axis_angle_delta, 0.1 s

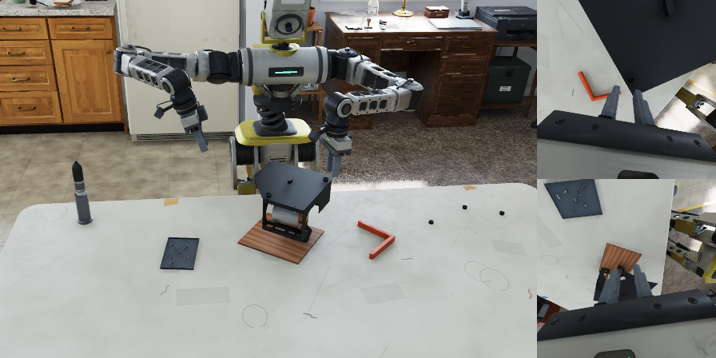R 382 -295 294, 1 34 -94, -100 4 0, 24. L 452 83 225, 0 0 -100, -98 -20 0, 24. Base. Camera 1886 -377 1037, -85 16 -49, 17 99 3

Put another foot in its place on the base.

right position: 0.0 0.0 0.0
left position: -0.1 4.9 -1.6; rotation: 0.01 0.01 1.00 6.1
